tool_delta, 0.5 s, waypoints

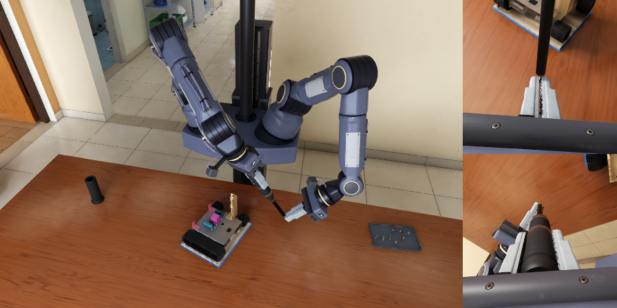R 72 674 710, 50 86 1, -56 32 77, 32. L 174 830 711, -75 66 -1, -2 0 100, 2. Base. Camera 915, -1 62 78, 100 1 0

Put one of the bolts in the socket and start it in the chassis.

R500500499500500469468 L502500499500500500498
